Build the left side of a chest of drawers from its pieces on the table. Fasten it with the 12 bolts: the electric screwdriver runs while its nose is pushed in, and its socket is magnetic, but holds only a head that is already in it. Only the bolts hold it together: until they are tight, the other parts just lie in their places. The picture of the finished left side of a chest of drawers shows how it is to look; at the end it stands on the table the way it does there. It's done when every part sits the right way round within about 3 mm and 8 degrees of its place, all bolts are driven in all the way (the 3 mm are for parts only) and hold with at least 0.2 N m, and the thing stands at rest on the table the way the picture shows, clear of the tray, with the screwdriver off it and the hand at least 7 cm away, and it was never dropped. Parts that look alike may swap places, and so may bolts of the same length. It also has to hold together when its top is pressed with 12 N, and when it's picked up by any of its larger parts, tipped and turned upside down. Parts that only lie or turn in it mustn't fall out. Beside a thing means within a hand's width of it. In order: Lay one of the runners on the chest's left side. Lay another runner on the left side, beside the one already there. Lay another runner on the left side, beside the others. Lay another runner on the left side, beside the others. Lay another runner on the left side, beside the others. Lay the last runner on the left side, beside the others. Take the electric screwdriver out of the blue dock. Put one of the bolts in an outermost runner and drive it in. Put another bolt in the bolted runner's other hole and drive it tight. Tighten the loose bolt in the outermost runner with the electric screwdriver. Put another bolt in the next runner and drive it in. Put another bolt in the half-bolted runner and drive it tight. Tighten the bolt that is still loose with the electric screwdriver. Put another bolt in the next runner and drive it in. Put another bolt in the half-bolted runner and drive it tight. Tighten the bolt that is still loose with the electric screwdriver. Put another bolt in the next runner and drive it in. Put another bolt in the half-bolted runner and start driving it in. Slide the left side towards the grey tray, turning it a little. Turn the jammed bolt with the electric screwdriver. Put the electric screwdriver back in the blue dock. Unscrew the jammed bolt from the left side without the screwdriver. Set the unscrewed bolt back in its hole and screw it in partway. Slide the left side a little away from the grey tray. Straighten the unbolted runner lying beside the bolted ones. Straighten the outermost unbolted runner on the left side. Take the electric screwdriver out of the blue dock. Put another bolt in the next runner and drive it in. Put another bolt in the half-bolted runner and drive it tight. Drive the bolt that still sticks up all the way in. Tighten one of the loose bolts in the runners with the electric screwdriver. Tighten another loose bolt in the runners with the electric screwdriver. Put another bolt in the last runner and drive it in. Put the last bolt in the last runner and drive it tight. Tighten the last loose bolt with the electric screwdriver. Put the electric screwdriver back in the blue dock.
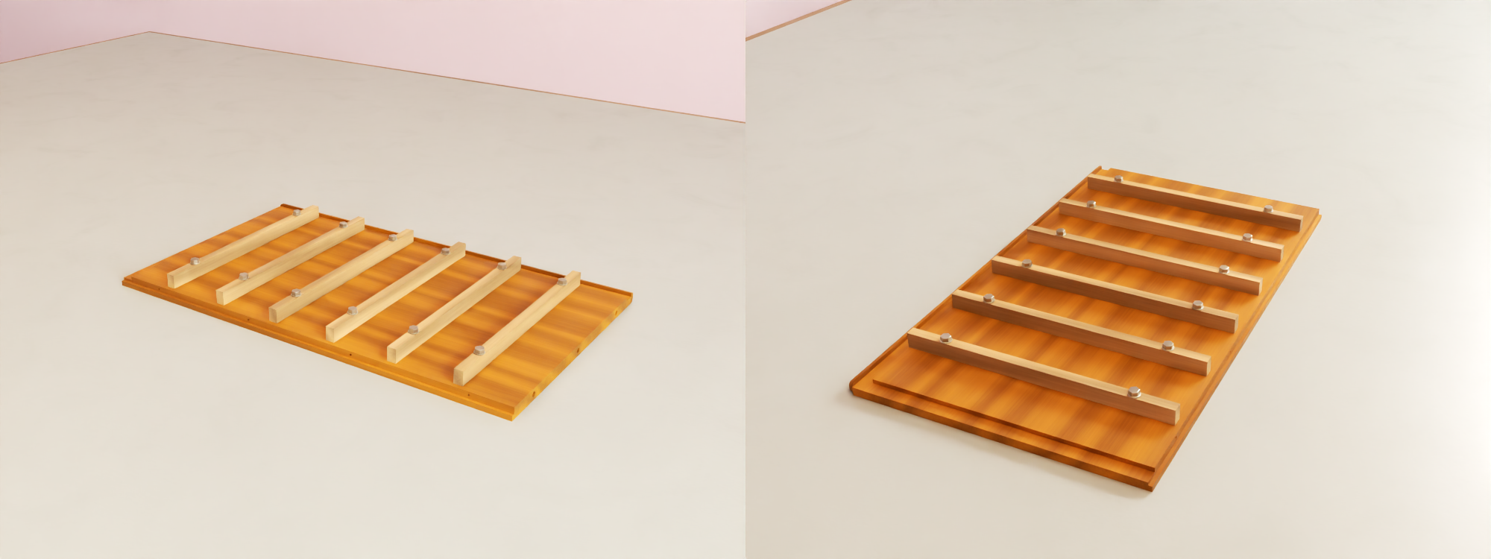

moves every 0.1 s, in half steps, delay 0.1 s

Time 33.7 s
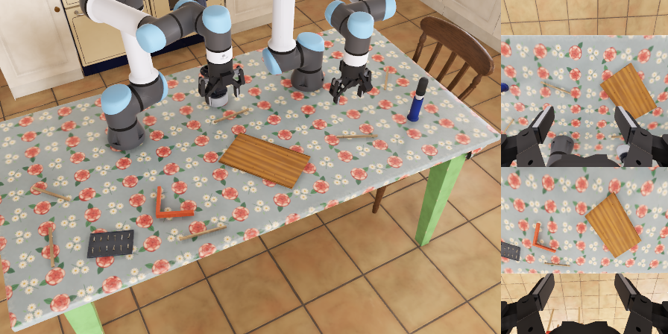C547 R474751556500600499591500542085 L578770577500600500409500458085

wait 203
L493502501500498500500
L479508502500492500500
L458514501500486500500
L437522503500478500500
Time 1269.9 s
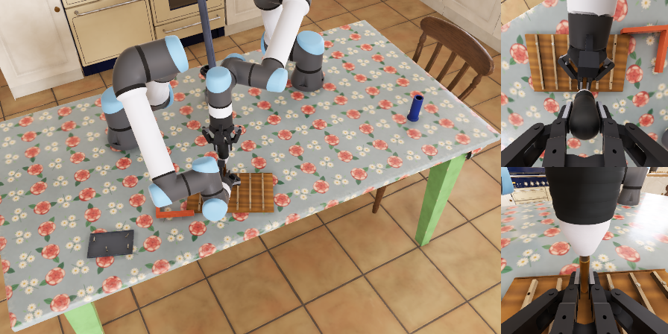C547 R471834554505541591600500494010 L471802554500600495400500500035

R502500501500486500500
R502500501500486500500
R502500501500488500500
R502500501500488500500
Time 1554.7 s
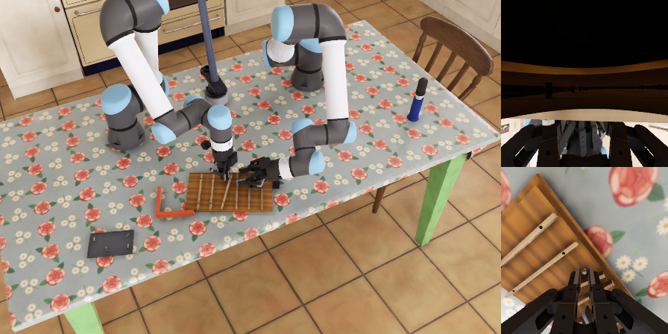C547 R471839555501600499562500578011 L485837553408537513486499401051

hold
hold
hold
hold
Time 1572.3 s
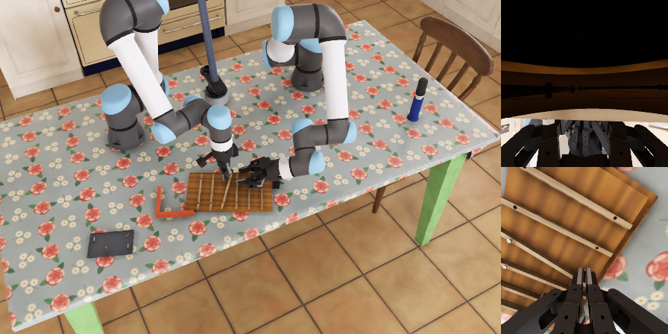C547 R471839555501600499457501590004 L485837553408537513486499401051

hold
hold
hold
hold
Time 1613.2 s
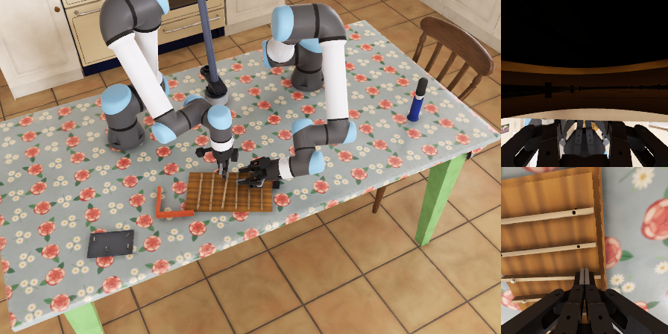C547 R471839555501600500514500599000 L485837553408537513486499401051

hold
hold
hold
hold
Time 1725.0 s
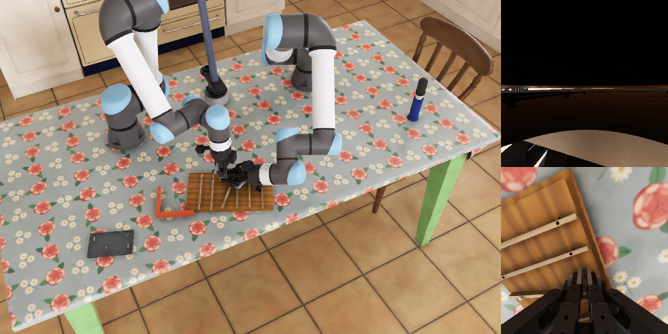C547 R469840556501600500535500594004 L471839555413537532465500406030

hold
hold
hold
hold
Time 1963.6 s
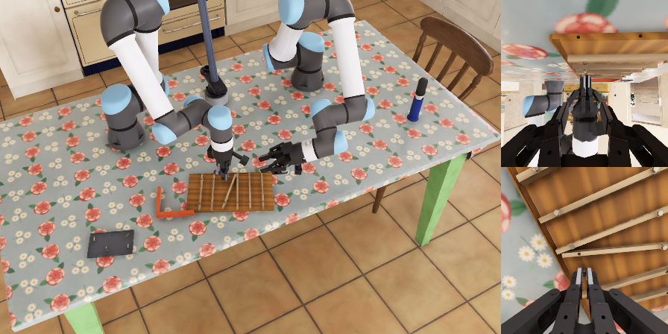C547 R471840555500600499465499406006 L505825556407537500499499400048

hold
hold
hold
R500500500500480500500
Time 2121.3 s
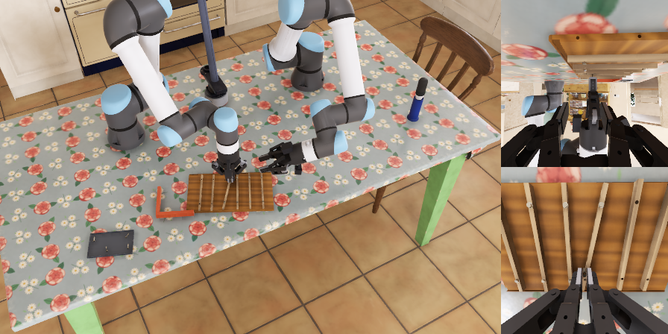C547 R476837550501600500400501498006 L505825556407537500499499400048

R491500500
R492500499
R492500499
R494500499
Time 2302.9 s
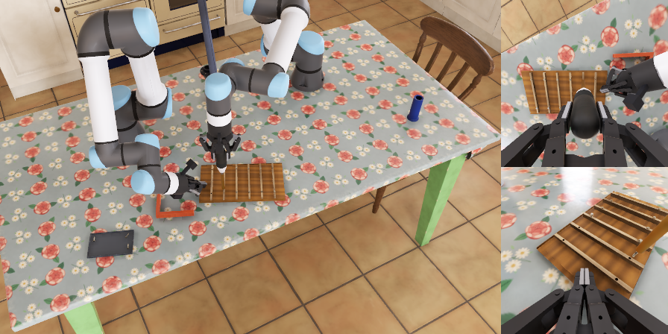C547 R451841546558564550566500424000 L470795537497600497400497498036

L500504500
L500504500
L500504500
L500504500
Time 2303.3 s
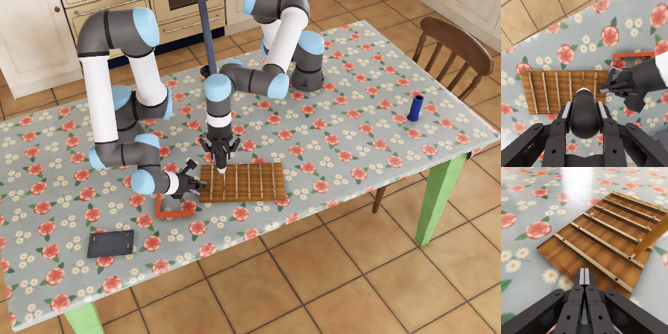C547 R451841546558564550566500424000 L470796537497600497400497498036

L500504500
L500504500
L500504500
L500502500
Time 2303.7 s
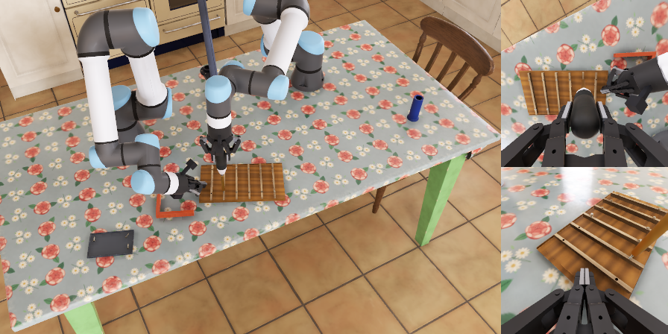C547 R451841546558564550566500424000 L470798537497600497400497498036

L500504500
L502506501
L502506501
L500504500
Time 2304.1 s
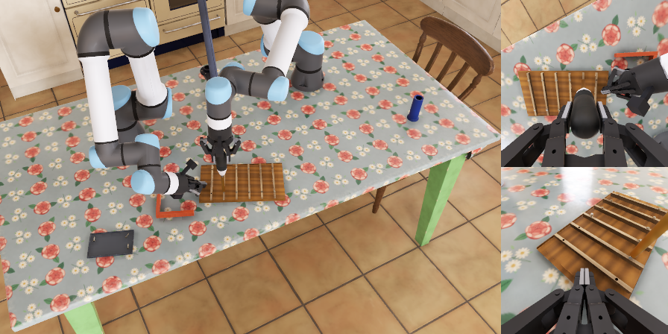C547 R451841546558564550566500424000 L470799537497600497400497498036

L500502500
L500502500
L500502500
hold
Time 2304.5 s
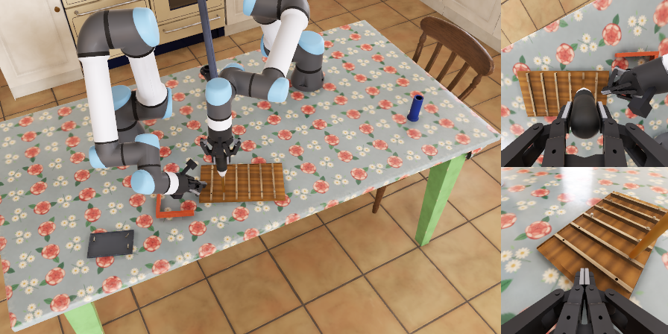C547 R451841546558564550566500424000 L470800537497600497400497498036

L500502500
L501502498
L503502499
L502500501
L501500503
hold
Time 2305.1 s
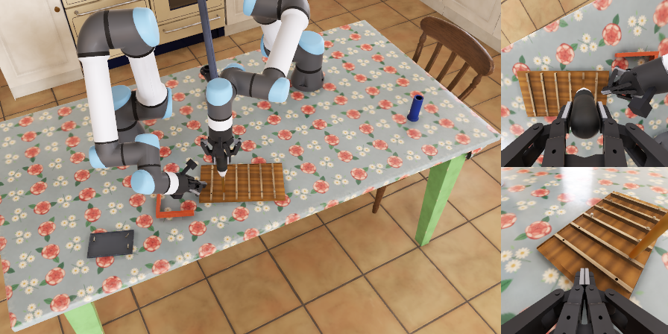C547 R451841546558564550566500424000 L471800537497600497400497498036

L499500502
L497500501
L496502500
L496500498
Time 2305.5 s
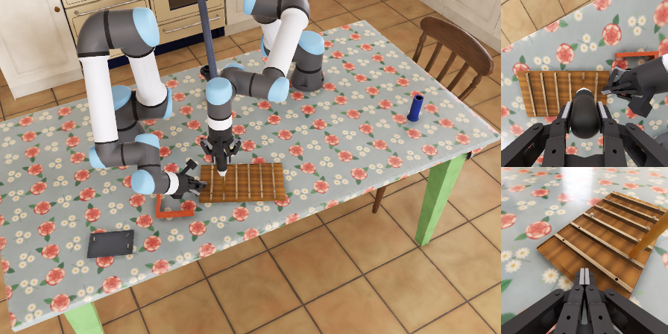C547 R451841546558564550566500424000 L470800538497600497400497498036

L499500497
hold
L503500499
hold
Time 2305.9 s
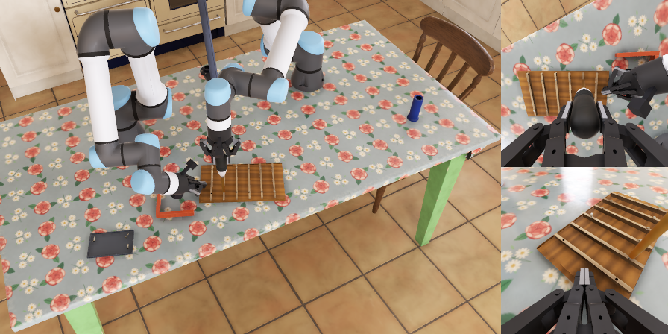C547 R451841546558564550566500424000 L470800537498600497400498498036

hold
L499500502
hold
hold
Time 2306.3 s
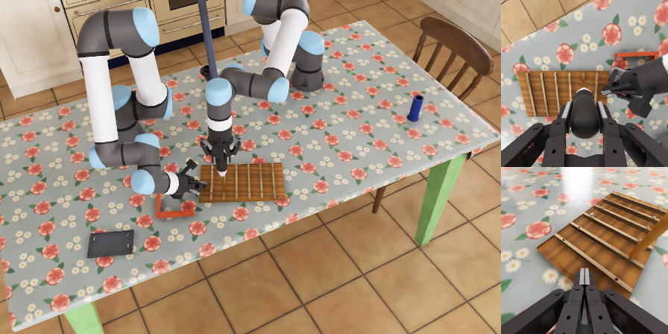C547 R451841546558564550566500424000 L470800537497600497400497498036

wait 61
L500502500
L500506500
L500508500
L500510500
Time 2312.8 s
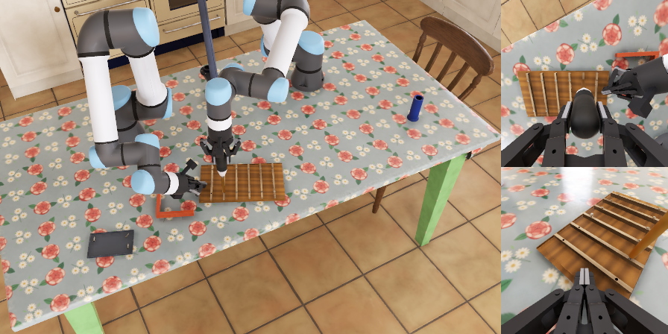C547 R451841546558564550566500424000 L470800537498600497400498498036

hold
L500510500
hold
L500510500
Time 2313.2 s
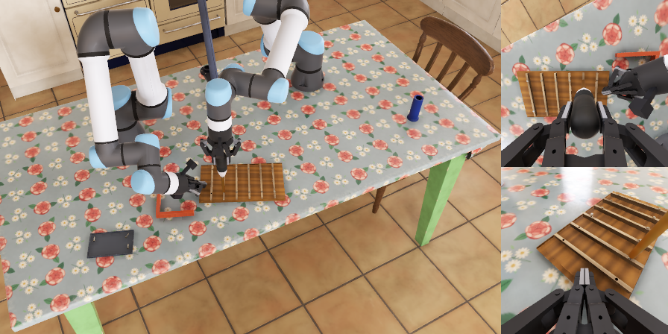C547 R451841546558564550566500424000 L470801537498600497400498498036

L500510500
hold
L500510500
L500512500
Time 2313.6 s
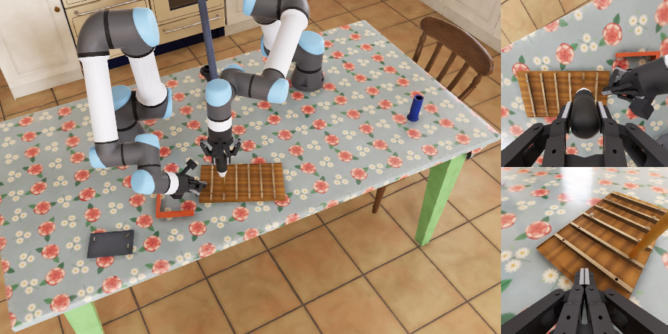C547 R451841546558564550566500424000 L470801537498600497400498498036

hold
hold
hold
hold
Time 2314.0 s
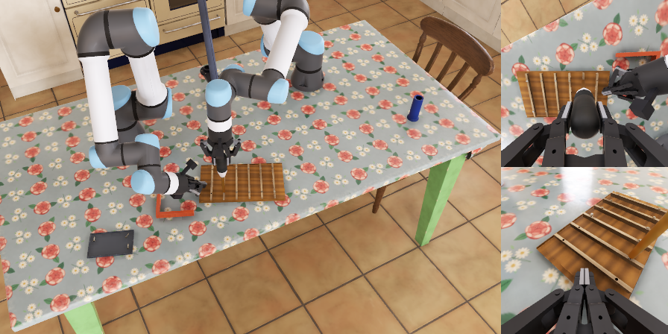C547 R451841546558564550566500424000 L470801537498600497400498498036

hold
hold
hold
hold
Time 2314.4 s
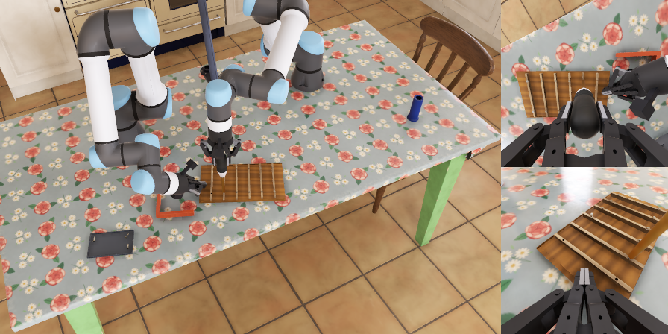C547 R451841546558564550566500424000 L470801537498600497400498498036

hold
hold
hold
hold
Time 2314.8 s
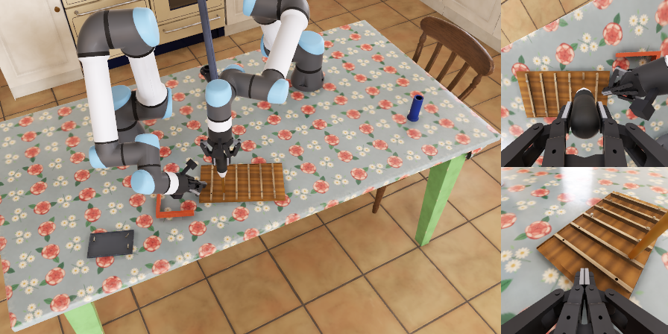C547 R451841546558564550566500424000 L470801537498600497400498498036

hold
hold
hold
hold
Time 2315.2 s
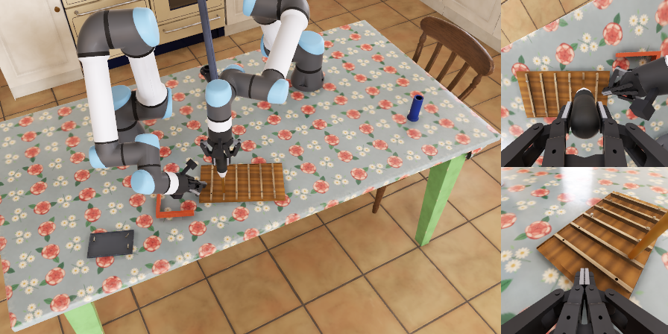C547 R451841546558564550566500424000 L470801537498600497400498498036

hold
hold
hold
hold
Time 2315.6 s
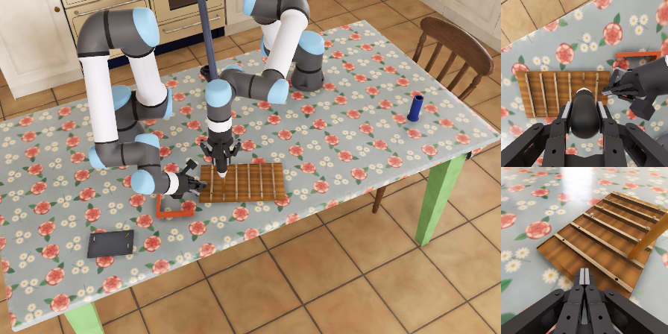C547 R451841546558564550566500424000 L470801537498600497400498498036

hold
hold
hold
hold
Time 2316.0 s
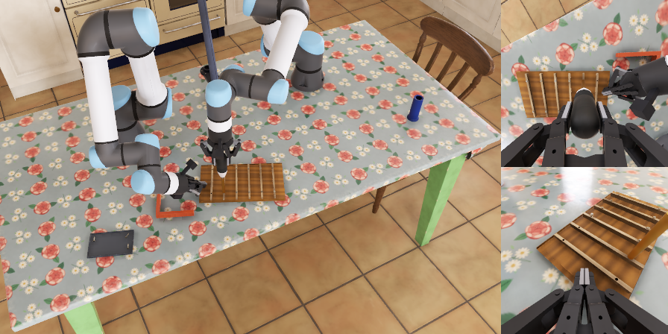C547 R451841546558564550566500424000 L470801537498600497400498498036

hold
hold
hold
hold
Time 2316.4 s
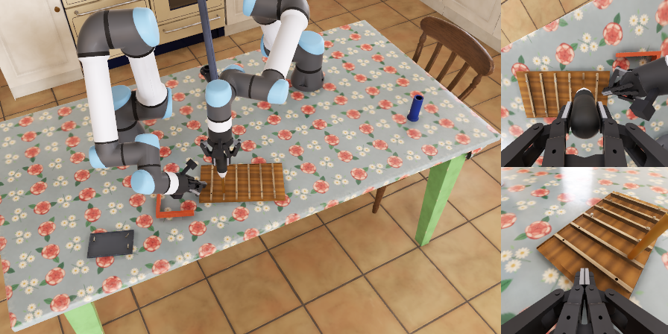C547 R451841546558564550566500424000 L470801537498600497400498498036

hold
hold
hold
hold
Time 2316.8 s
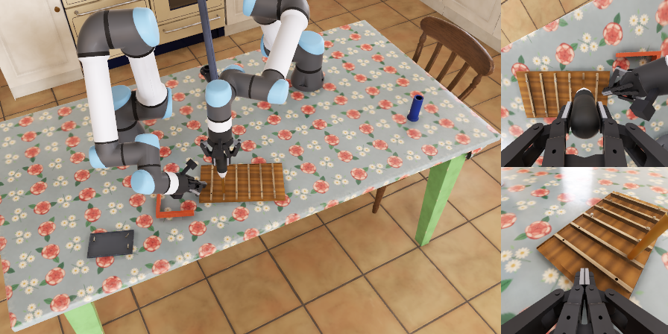C547 R451841546558564550566500424000 L470801537498600497400498498036

hold
hold
hold
hold
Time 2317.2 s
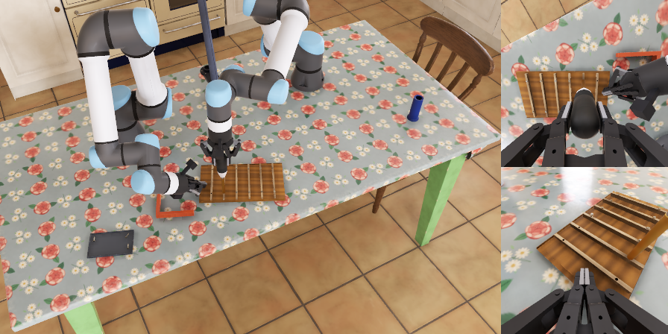C547 R451841546558564550566500424000 L470802537498600497400498498036

hold
hold
hold
hold
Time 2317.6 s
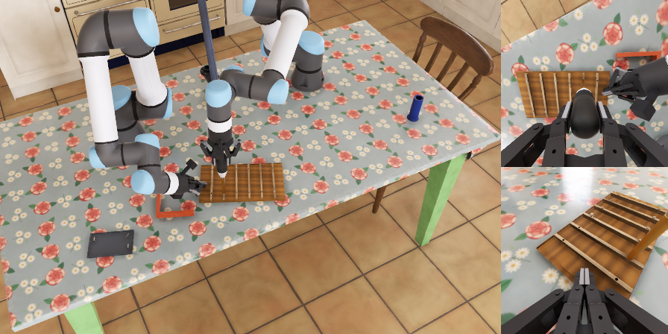C547 R451841546558564550566500424000 L470802537498600497400498498036

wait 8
L500502500
L500496500
L500486500
L500470500
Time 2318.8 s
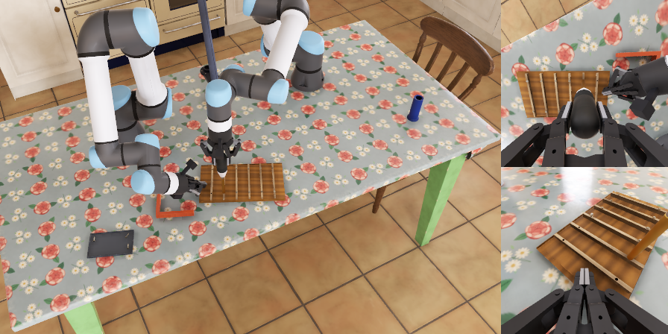C547 R451841546558564550566500424000 L470801537498600497400498498036

L500450500
L500436500
R499502502499500502514 L500428500
R500488500 L501424498
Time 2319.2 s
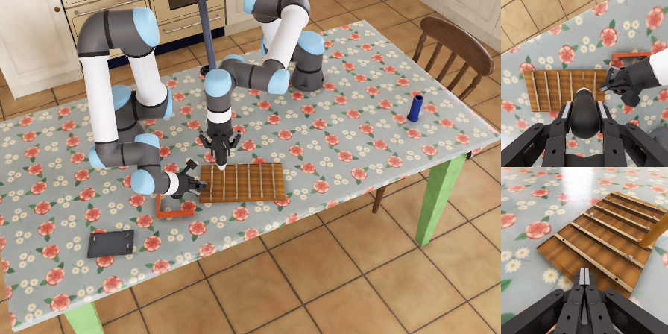C547 R451841546558564550566500424000 L470790537497600497400497498036

R492468494499500502504 L501434498
R477446479 L500450500
R461440463497504501500 L500470500
R448454449496518505500 L500486500
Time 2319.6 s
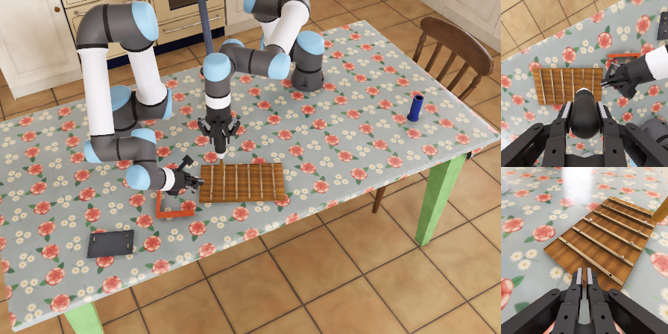C547 R447833543558565549565500424006 L470777537497600497400497498036

R440470439493532510504
R440486439492546518500
R444496438490556522500
R449502443491560525500
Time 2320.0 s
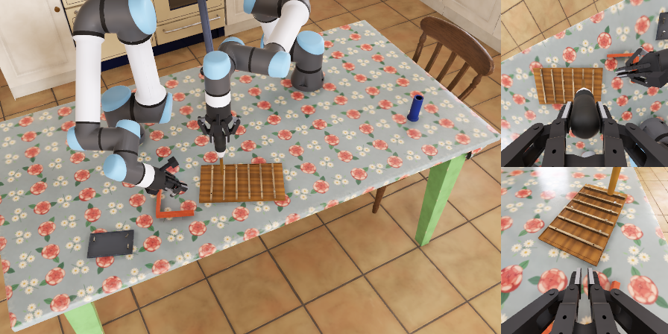C547 R435827530562573529542500409009 L471776537497600497400497498036

R451504443493562525500
R452504446495564526500
R453504449499566528500
R453504449501566529500
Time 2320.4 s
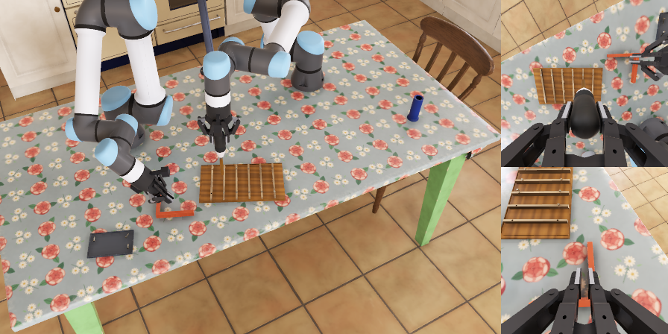C547 R424828518554584499496501400009 L470776537497600497400497498036

R453502449505566528500
R454504451508566527500
R456504452510566526500
R452504450514566524500
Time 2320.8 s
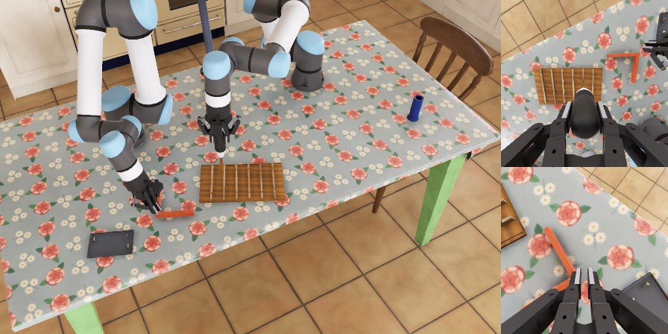C547 R413828507530594483449501414009 L470776537497600497400497498036

R452504450517564521500
R450504450520562520500
R448506449521560518500
R446512448520558513500
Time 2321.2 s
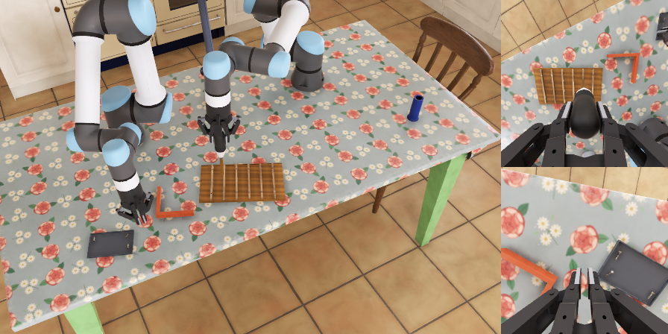C547 R402829496509599487415501448009 L471776537497600497400497498036

R451518452518550510500
R462530462515538506500
R476534474509524504500
R488532488504512502500
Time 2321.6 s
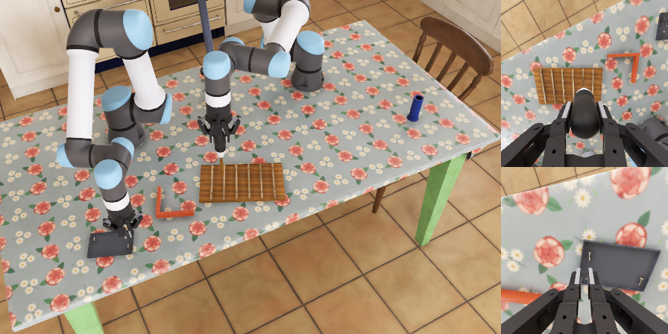C547 R393834486501600499402500479009 L471776537497600497400497498036

R497522497
R500512500
hold
hold
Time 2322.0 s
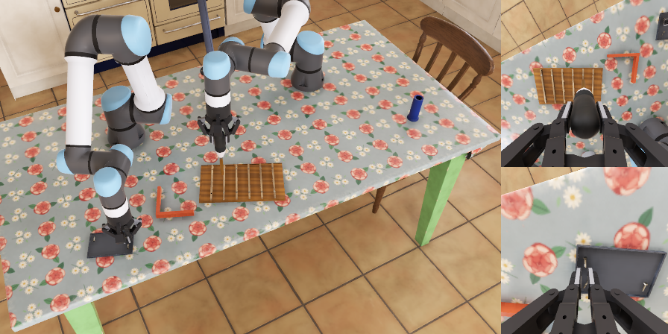C547 R392838485500600499402500482009 L470776537497600497400497498036

hold
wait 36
R500502500501500498500
R499506497502500495500
R497508497502500490500
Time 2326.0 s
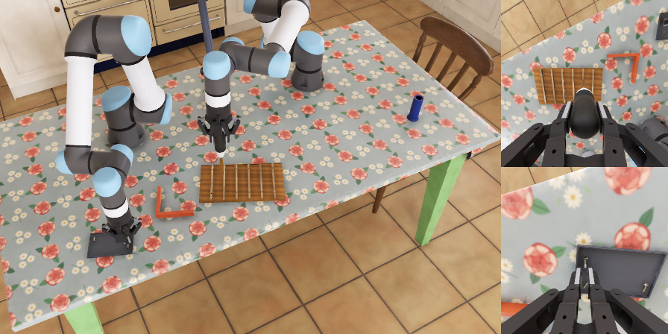C547 R392839485501600500402501482009 L470776537497600497400497498036

R497508497501500487500
R497508497502500490500
R498510499
R498510499
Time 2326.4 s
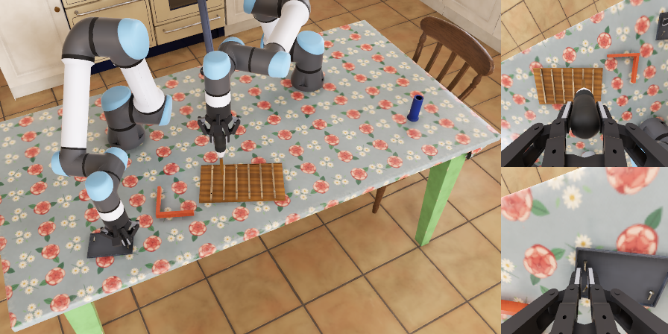C547 R391841485508600501402508482009 L471776537497600497400497498036

R498510499
R498508499
R498506499
R498504499499500502500
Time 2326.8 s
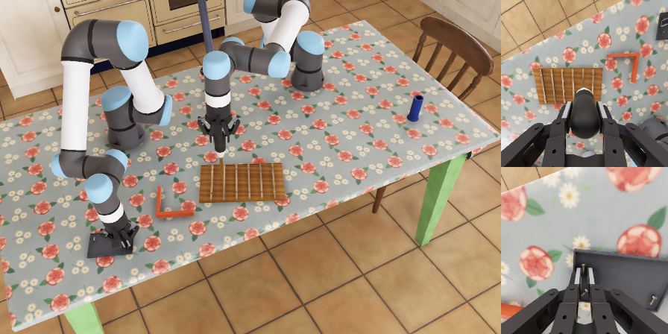C547 R391842485508600501402509482009 L470776537497600497400497498036

R497504501498500504500
R497504501498500504500
R497502501499500506500
R498502499499500508500
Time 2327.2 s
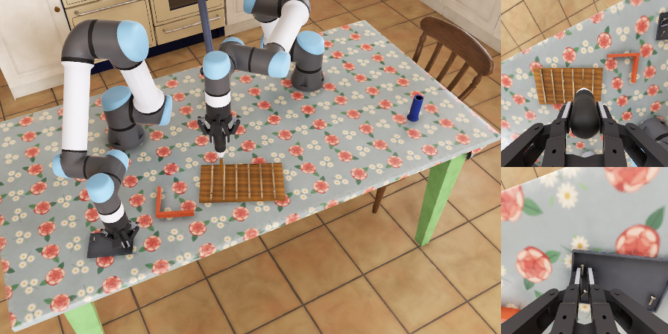C547 R390843484506600500402506482008 L471776537497600497400497498036

R498502499499500508500
R498502499499500508500
hold
R500502500
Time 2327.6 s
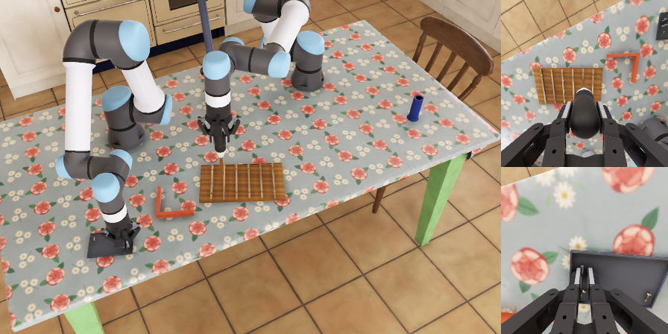C547 R390843484500600500402500482009 L470776537497600497400497498036

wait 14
R500502500500500500497
hold
hold
hold
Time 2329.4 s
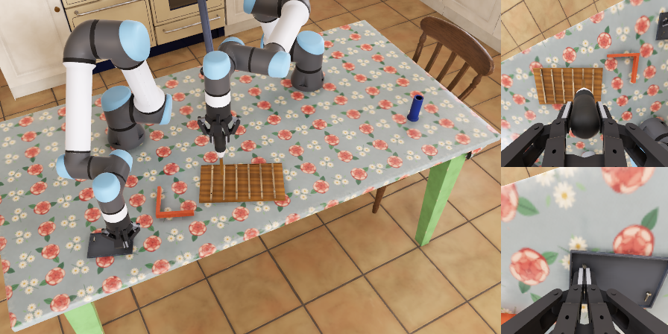C547 R390843484500600500402500482002 L471776537497600497400497498036

hold
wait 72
R499498502
R499484502
R505468504498498499500
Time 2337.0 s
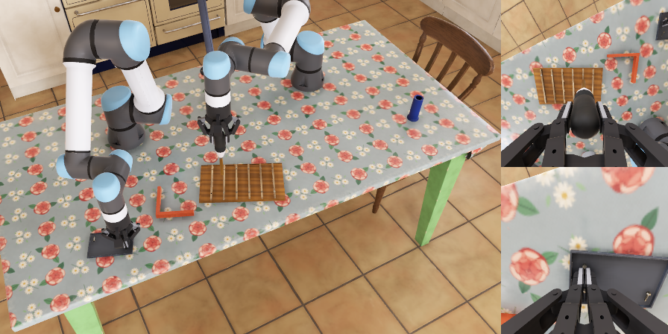C547 R390843484500600500402500482002 L470776537497600497400497498036

R519458517492488499500
R534456532486478498500
R551464549479468493500
R559480559474458489500
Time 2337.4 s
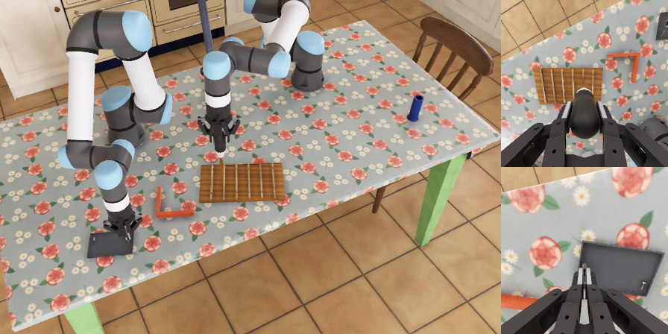C547 R394835488501600494404500474002 L470776537497600497400497498036

R560490561470452484500
R559494559469448482500
R558496556471448476500
R558496556473446473500
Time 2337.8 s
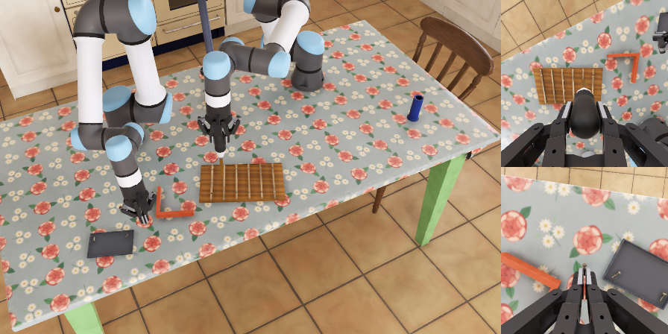C547 R407831501517595475419499442002 L471776537497600497400497498036

R559496554476444470500
R557496554478444466500
R555496555483444464500
R555494555486442461500
